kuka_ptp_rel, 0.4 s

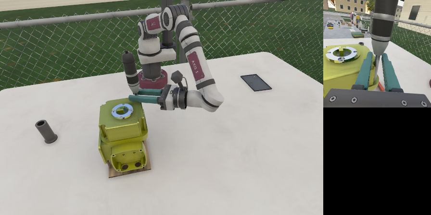R joints -11 63 71 -118 149 -101, 378 -118 206, -48 -87 -10, -88 48 4, 22. Camera 866 -125 561, -74 15 -65, 22 97 -4

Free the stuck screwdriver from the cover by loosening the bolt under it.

PTP_REL {A1 0.06, A2 0.38, A3 -0.46, A4 -0.71, A5 0.85, A6 -0.57}
GRIP(0.0)
